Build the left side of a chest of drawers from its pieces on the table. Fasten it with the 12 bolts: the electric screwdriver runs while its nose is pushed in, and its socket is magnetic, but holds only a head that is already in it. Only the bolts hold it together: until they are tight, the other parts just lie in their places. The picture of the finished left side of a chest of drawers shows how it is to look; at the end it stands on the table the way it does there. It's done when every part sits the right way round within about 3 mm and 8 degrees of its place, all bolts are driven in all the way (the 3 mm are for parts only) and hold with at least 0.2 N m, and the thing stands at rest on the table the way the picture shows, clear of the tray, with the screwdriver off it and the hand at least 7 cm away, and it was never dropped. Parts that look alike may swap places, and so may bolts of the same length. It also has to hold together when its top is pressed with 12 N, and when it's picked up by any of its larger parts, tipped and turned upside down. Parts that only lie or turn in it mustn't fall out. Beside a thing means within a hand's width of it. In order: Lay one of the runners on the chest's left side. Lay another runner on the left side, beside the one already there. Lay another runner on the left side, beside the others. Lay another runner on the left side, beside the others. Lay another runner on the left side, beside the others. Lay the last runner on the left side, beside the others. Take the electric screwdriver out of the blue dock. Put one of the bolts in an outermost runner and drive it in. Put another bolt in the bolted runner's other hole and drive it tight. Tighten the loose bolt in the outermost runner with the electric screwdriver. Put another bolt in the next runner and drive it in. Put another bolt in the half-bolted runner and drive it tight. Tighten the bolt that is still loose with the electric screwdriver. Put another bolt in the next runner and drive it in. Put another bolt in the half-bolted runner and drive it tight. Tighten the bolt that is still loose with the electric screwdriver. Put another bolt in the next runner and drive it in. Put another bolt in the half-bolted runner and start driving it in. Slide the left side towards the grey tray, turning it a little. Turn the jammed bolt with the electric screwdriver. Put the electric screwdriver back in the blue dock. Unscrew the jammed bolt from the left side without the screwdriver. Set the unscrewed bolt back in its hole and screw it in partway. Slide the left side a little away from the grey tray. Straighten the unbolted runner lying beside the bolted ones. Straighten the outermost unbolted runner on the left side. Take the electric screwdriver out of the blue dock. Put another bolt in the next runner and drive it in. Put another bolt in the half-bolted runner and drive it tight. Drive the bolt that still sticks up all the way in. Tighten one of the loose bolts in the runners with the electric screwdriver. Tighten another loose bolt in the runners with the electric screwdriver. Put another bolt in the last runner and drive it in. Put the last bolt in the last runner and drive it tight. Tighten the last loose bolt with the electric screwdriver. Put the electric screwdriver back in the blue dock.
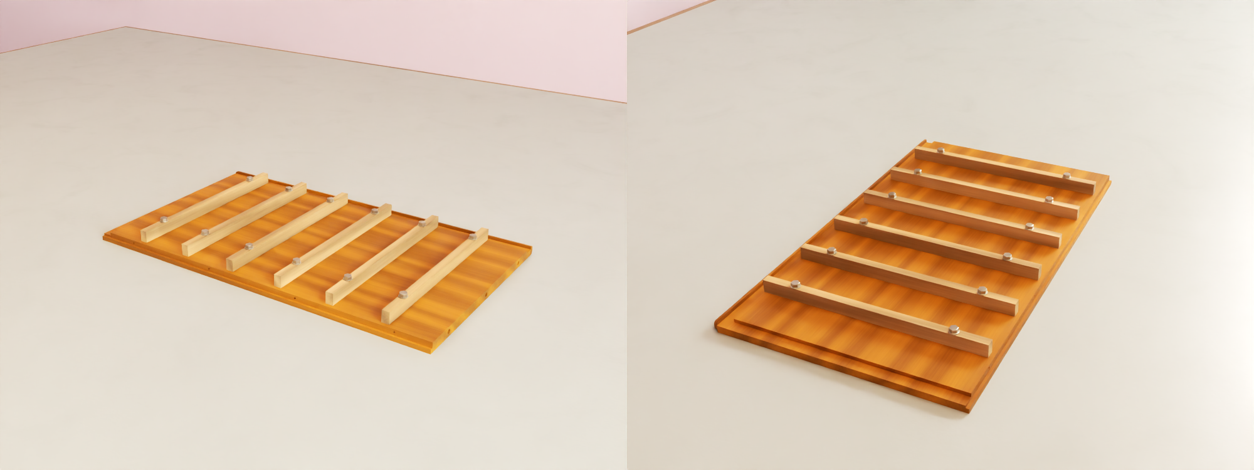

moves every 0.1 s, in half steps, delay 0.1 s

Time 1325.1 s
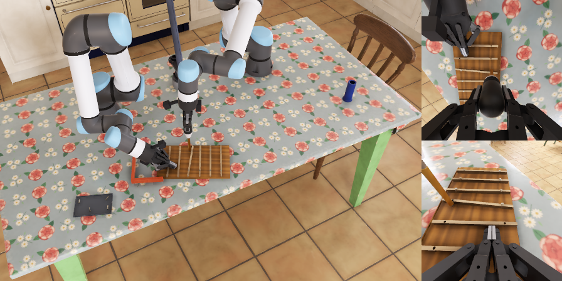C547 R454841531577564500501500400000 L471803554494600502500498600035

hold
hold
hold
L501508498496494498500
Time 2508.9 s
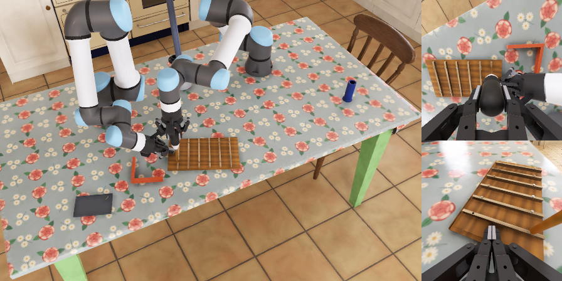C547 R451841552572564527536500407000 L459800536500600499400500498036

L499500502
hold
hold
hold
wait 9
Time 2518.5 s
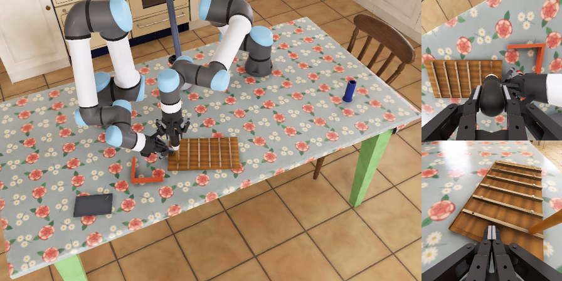C547 R451841552572564527536500407000 L459801536500600499400500498036

hold
hold
hold
hold
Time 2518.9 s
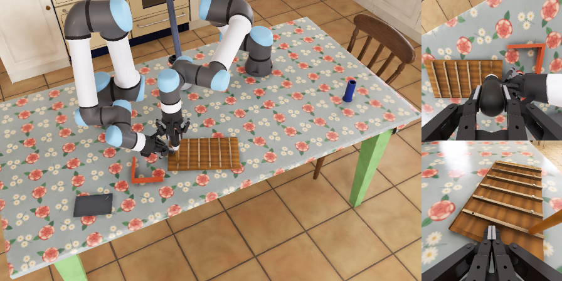C547 R451841552572564527536500407000 L459801536500600499400500498036

hold
hold
hold
hold
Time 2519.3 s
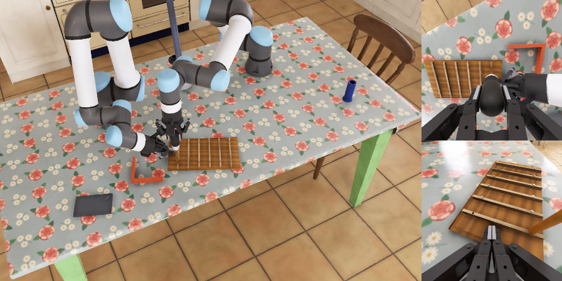C547 R451841552572564527536500407000 L459801536500600499400500498036

hold
hold
hold
hold
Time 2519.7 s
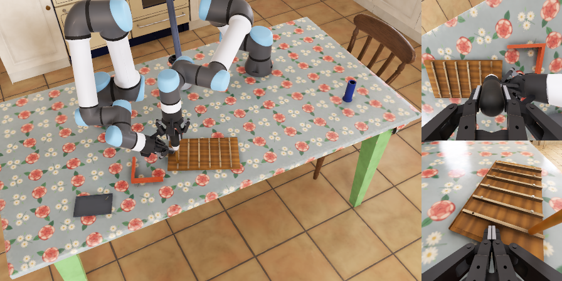C547 R451841552572564527536500407000 L459801536500600499400500498036

hold
hold
hold
hold
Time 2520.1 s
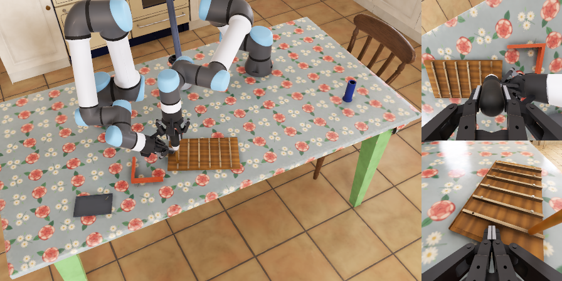C547 R451841552572564527536500407000 L459802536500600499400500498036

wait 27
L500504500
L500498500
L500488500
L501474498
L501452498
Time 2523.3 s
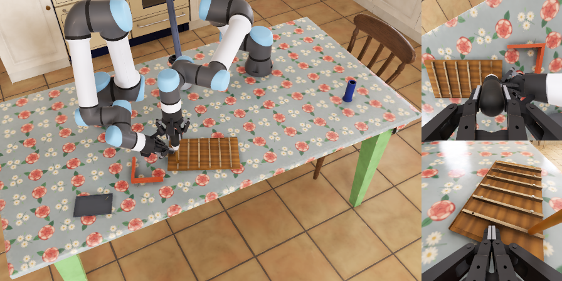C547 R451841552572564527536500407000 L459801536500600499400500498036

L500434500
R500504500499500502514 L498426499
R498492499 L500424500
R492474499501500503505 L503434499
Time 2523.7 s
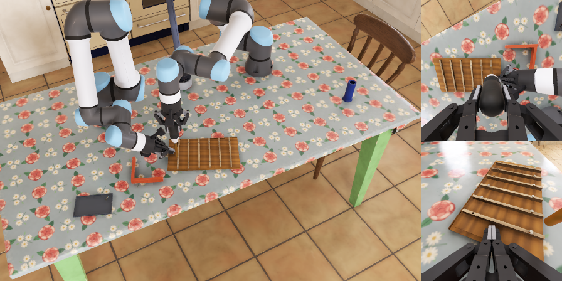C547 R451841552572564527536499407003 L459788536500600499400500498036

R477452492 L501448498
R460442482497498501500 L498468499
R441444470494494504500 L500486500
R433454459487486510494 L500494500
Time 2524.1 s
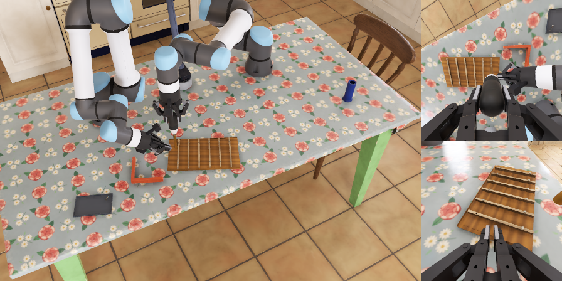C547 R446832550571565527536499407006 L459777536500600499400500498036

R434472447478476516500
R437488440469468521500
R438498438468466523500
R438502433470468524500
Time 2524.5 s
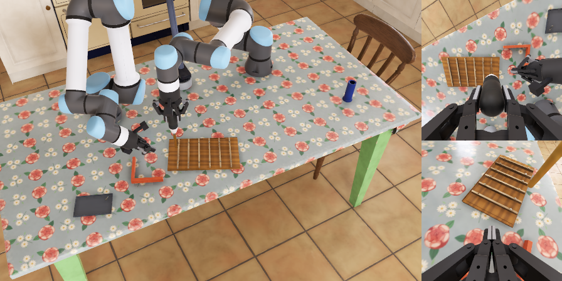C547 R432826540560576525550489414000 L459776536500600499400500498036

R436508432472468525500
R436512432472468525500
R436518432473470525500
R436522432475472526500
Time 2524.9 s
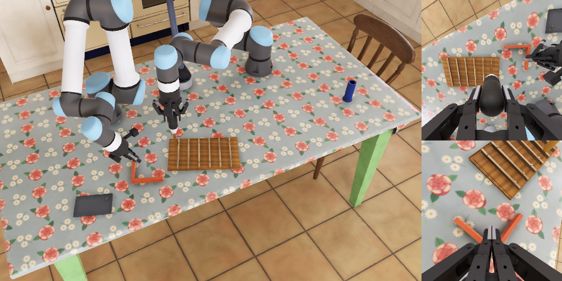C547 R418827525540589519571482432000 L459776536500600499400500498036

R435526430478472525500
R435530430480472526500
R436534432480474526500
R440534439482476525500
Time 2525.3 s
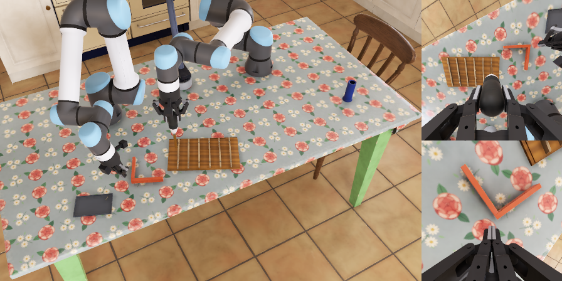C547 R404832510520597510586487451000 L459776536500600499400500498036

R449528447486480522500
R461520459487484519500
R473516473492490514500
R484510482494494508500
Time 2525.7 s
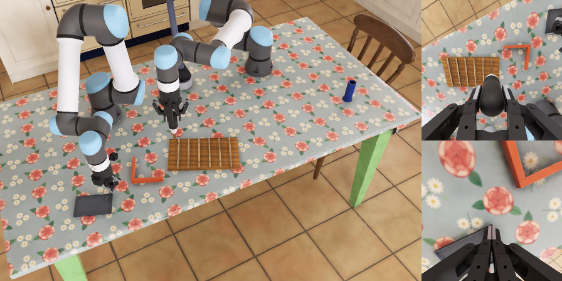C547 R393838499504600502594497466000 L459776536500600499400500498036

hold
hold
R500500500
hold
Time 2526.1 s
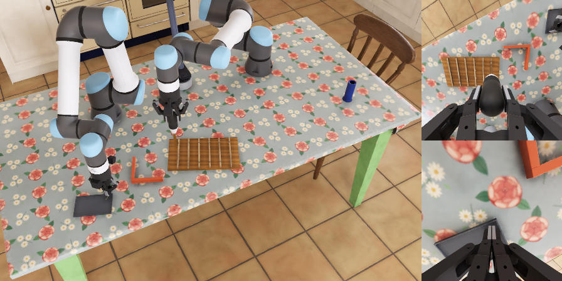C547 R391839496501600499595499468000 L459776536500600499400500498036

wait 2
R500504500
R500508500
R500510500
R500510500
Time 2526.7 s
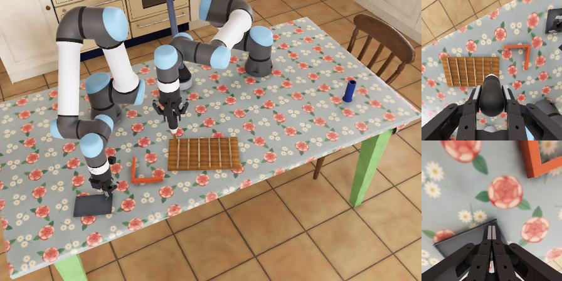C547 R391840496500600499595499468000 L459776536500600499400500498036

R499508497
R498504495
R496502494
R498500495
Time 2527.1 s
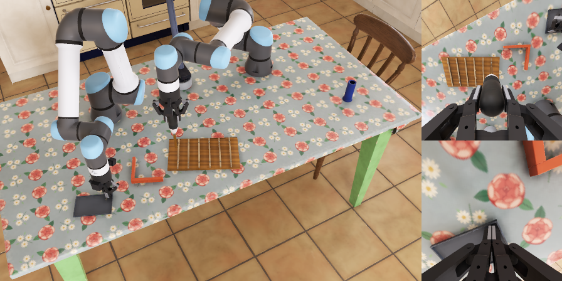C547 R391842496500600499595499469000 L459776536500600499400500498036

R499500493
R499500493
R497500492
R497500492
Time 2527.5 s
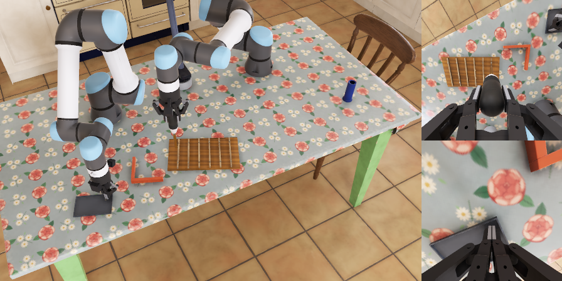C547 R390842494500600499595499469000 L459776536500600499400500498036

R498500495
R498498495
R498498495
R499500497
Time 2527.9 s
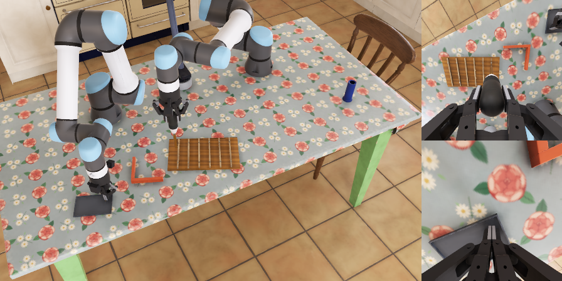C547 R390842493500600499595499468000 L459776536500600499400500498036

hold
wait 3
R500498500
R497486497
R491472492500500500514
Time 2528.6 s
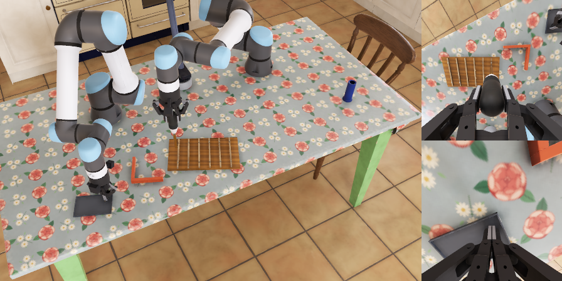C547 R390842493500600499595499468000 L459776536500600499400500498036

R475460473500500500510
R456456452
R447462442
R447468442
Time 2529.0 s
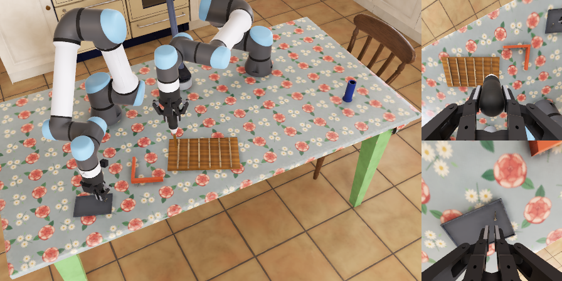C547 R384834487500600499595499469010 L459776536500600499400500498036

R457476455
R472484470
R485494485
hold
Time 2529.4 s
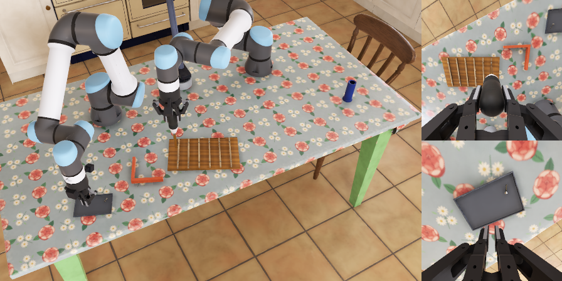C547 R375828477501600500595499469010 L459776536500600499400500498036

hold
hold
hold
hold
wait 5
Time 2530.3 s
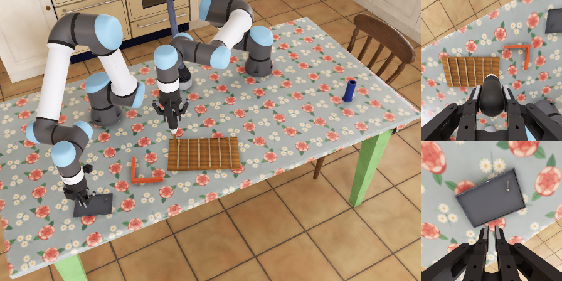C547 R374828476500600499595500468010 L459776536500600499400500498036

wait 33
R502500501500498500500
R503500503500490500500
R506502507500478500500
R509504510500462500500
R510504513500450500500
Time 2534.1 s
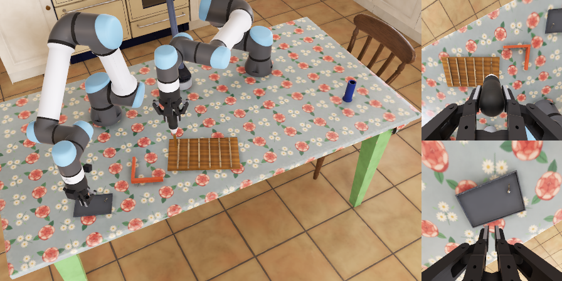C547 R375828477500600499597500477010 L459776536500600499400500498036

R510504513500440500500
R511504514500434500500
R510506513500432500500
R510506511500432500500
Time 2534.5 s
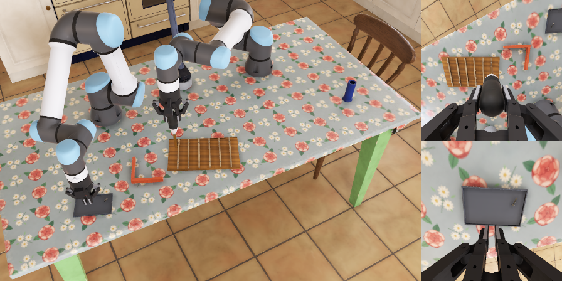C547 R377829480500600499598500520010 L459776536500600499400500498036

R510504511500432500500
R509504510500432500500
R509504510500432500500
R510504511500432500500
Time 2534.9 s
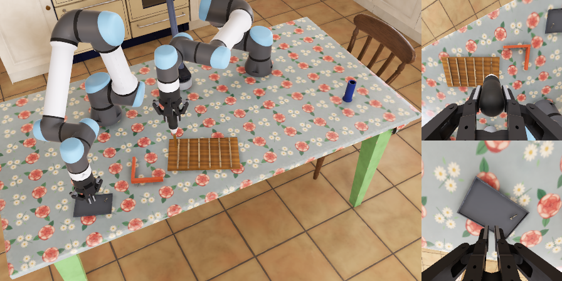C547 R379831482500600500574500567010 L459776536500600499400500498036

R510504511500432500500
R509506510500432500500
R509504510500432500500
R509504510500432500500
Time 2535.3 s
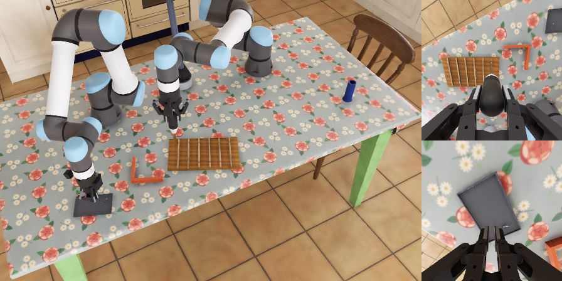C547 R381832485500600500531500595010 L459776536500600499400500498036

R509504510500432500500
R510506511500432500500
R510504511500432500500
R510504511500430500500
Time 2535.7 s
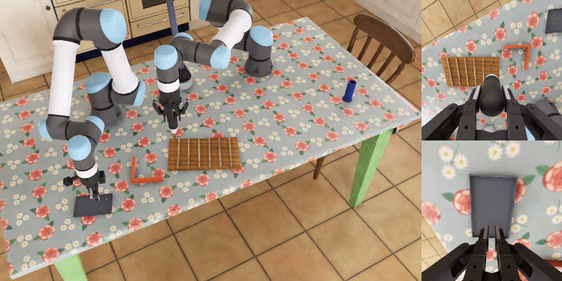C547 R383833487500600500479500598010 L459776536500600499400500498036

R510504511500432500500
R510506511500432500500
R510508511500432500500
R511508514500436500500
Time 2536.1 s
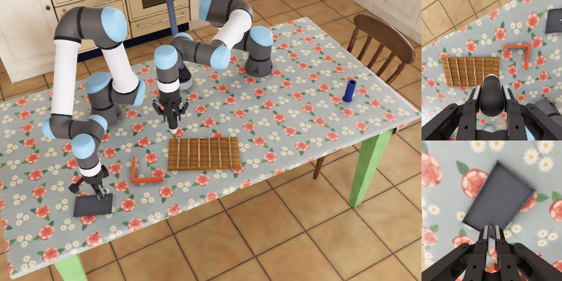C547 R386834490499600499433500574010 L459776536500600499400500498036

R512510516500446500500
R515512515500460500500
R512516512500480500500
R508518508500494500500
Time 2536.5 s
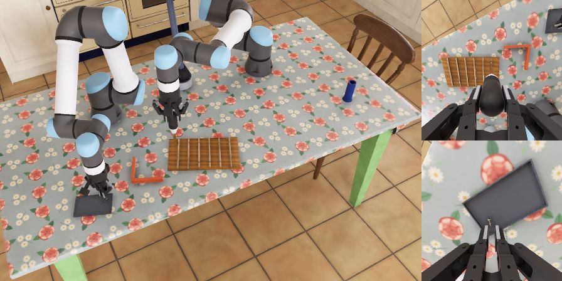C547 R389836493499600499409500541010 L459776536500600499400500498036

hold
R502504501
hold
hold
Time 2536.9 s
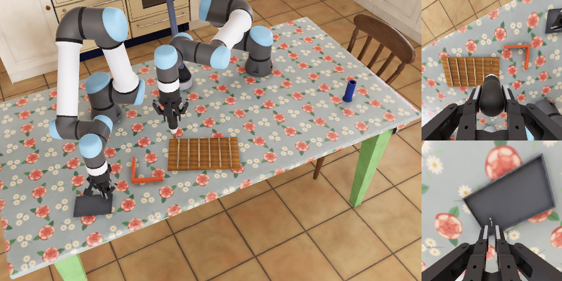C547 R390839494499600499408500538010 L459776536500600499400500498036

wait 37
R498502499500500496500
R497506501497500492500
R497508501495500491500
R498508499495500491500
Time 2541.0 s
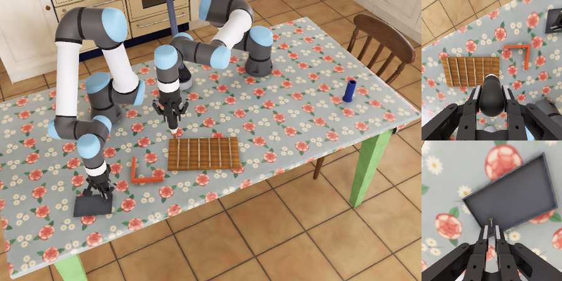C547 R389839494502600498408503538010 L459776536500600499400500498036

R498508499499500493500
R500510500
R500510500
R499510502
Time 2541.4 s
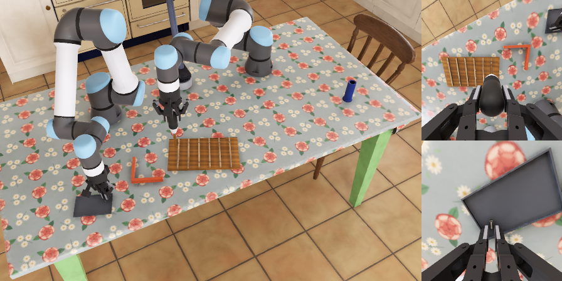C547 R389841494507600497408508538010 L459776536500600499400500498036

R499508502501500507500
R500506500504500515500
R501504498503500512500
hold
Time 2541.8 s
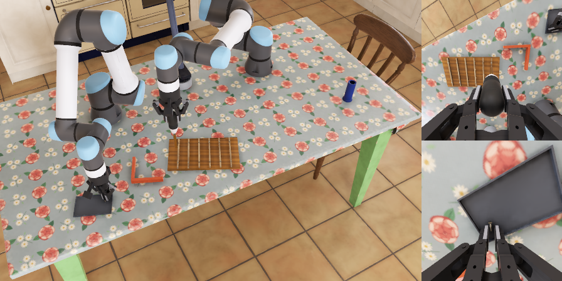C547 R389843494502600498408502538010 L459776536500600499400500498036

hold
R500502500
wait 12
R500502500500500500497
hold
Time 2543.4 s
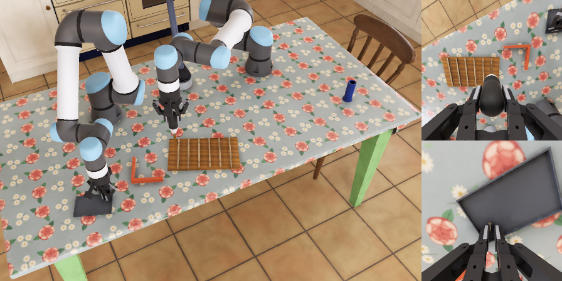C547 R389843494500600499408500538010 L459776536500600499400500498036

hold
hold
R500500500
hold
hold
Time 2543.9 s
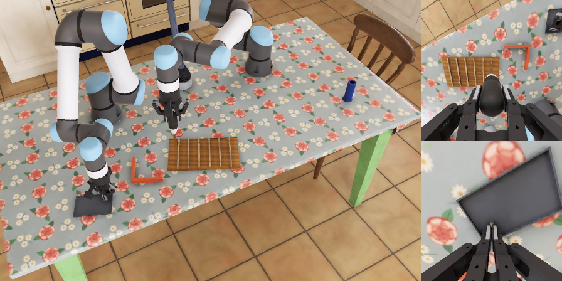C547 R389843494499600499408500538003 L459776536500600499400500498036

R500500500500500500505
hold
hold
R500500500500500500497
R500500500500500500489
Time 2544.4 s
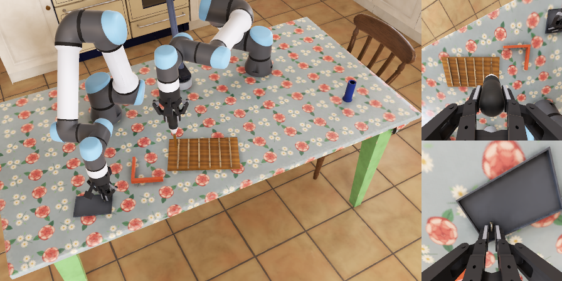C547 R389843494499600499408500538011 L459776536500600499400500498036

hold
hold
hold
R500508500
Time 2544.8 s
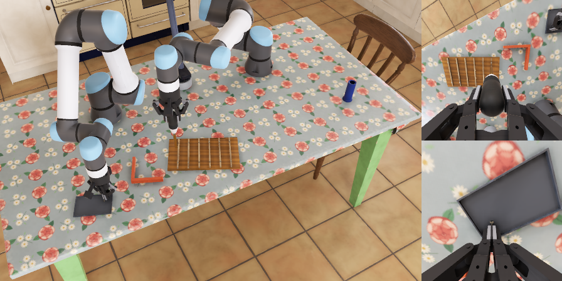C547 R389842494499600499408500538000 L459776536500600499400500498036

hold
R500500500
hold
hold
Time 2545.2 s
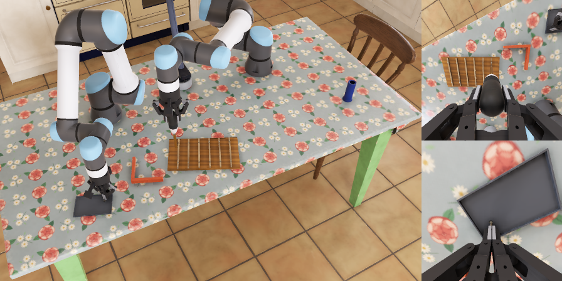C547 R389842494499600499408500538000 L459776536500600499400500498036

hold
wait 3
R500498500
R500492500
R500488500500500500514
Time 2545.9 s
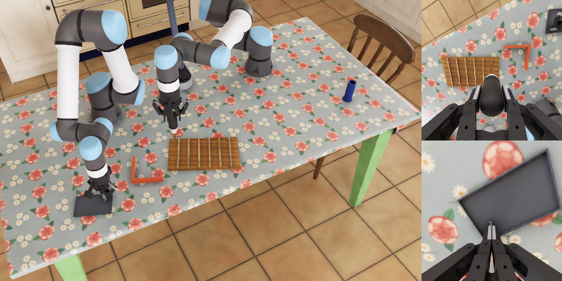C547 R389842494499600499408500538000 L459776536500600499400500498036

R501488498500500500510
R503488499501500498500
R504488502
R502492501
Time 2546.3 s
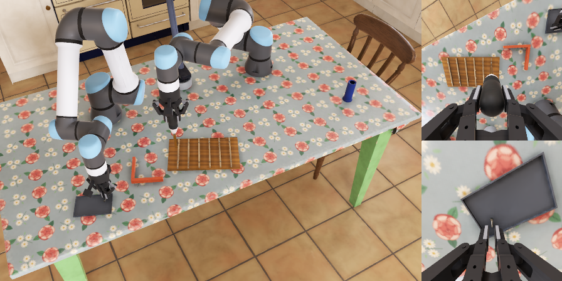C547 R389839494500600499408501538010 L459776536500600499400500498036

R502496501
hold
R500500500500498500500
hold
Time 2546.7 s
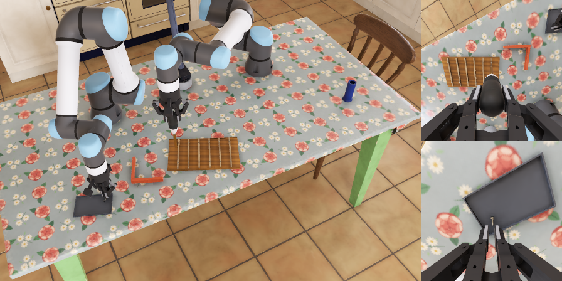C547 R390838494500600499408501538010 L459776536500600499400500498036

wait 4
R500498500
R500486500
R500476500
hold
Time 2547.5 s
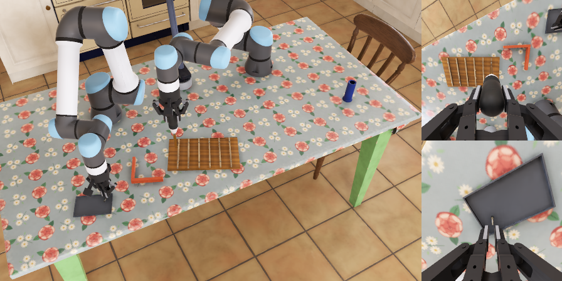C547 R390837494500600499407501538010 L459776536500600499400500498036

R500504500502502501500
R501516498
R500520500
R500514500
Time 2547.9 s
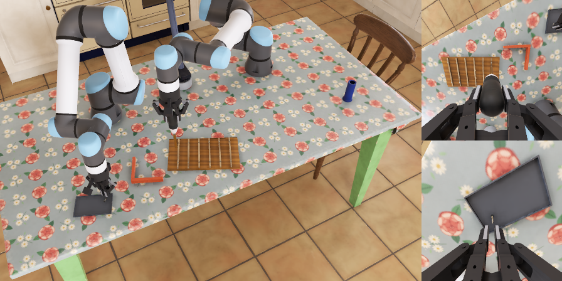C547 R390837494500600500408500538010 L459776536500600499400500498036

R500504500
hold
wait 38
R500502500
R498506499
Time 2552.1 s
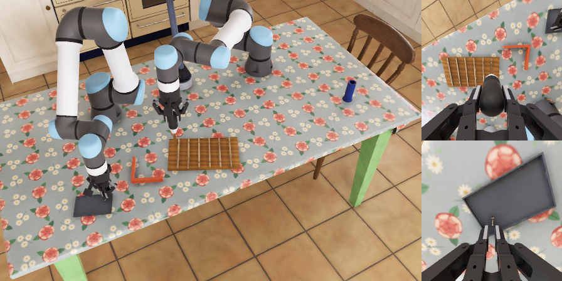C547 R390838494500600500408500538010 L459776536500600499400500498036

R498510499
R498510499
R498512499
R500512500
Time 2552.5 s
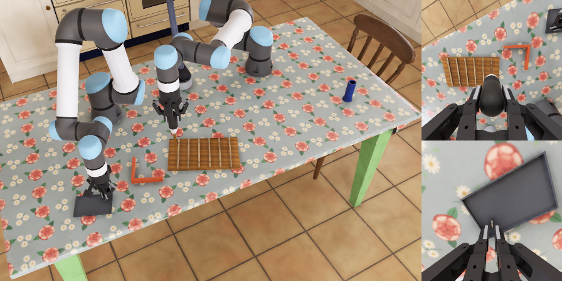C547 R389840494500600500408500538010 L459776536500600499400500498036

R500512500
R500510500
R500508500
R500504500
